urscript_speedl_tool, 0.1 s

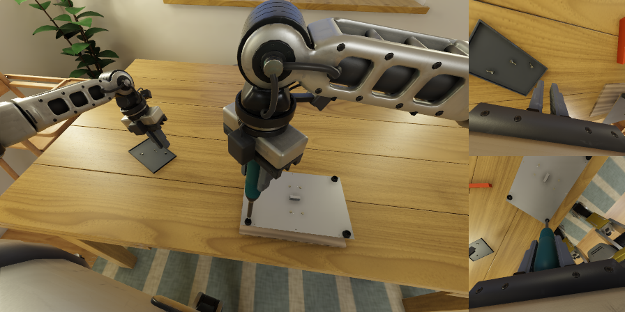R 36 286 196, 0 100 -1, 62 0 -79, 31. L -225 464 439, 31 95 -8, 92 -32 -21, 13. Base. Head 18 50. Camera 539, 0 77 64, 100 0 0

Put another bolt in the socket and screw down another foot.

speedl(in_tool([0.000, 0.000, 0.000, 0.00, 0.00, 0.00]), a=5) # right
rq_move(207) # right
speedl(in_tool([0.046, -0.105, 0.003, 0.47, 0.08, -1.39]), a=5) # left
rq_move(234) # left
set_base([0.000, 0.000, 0.00])
set_head([0.00, 0.00])
